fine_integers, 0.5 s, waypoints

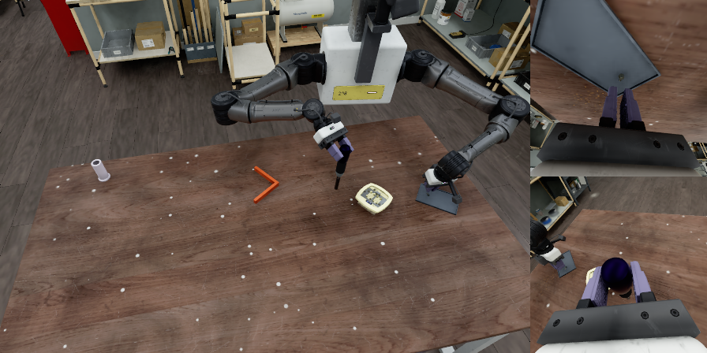R 493 -136 1028, 74 52 -43, 57 -82 0, 37. L 462 235 807, -26 -3 -97, 12 -99 0, 9. Base. Camera 1287 -385 1824, -66 -1 -75, 1 100 -2
49282,-13560,102793,-23078,-7287,-14482,3696,46166,23533,80712,30976,1795,-4081,942,0,0,0

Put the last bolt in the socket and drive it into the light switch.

49208,-13460,102801,-23056,-7292,-14513,2725,46108,23584,80857,30971,1801,-4081,942,-17,-2,1
